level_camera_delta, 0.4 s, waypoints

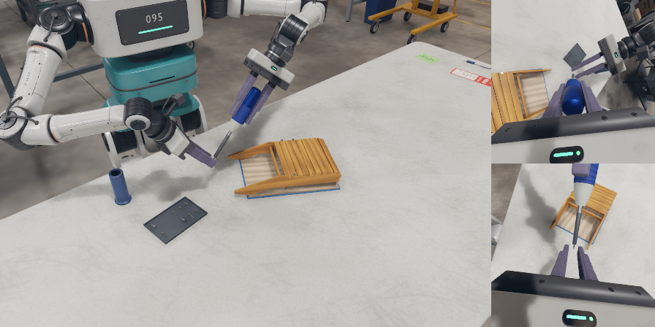R -106 688 861, 55 77 31, 50 -1 -86, 22. L -15 579 917, -53 78 -34, -81 -58 -7, 37. Base. Camera 809, 0 63 77, 100 0 0

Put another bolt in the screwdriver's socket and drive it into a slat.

R492498496498498500500 L504494502500500500490 B500500500
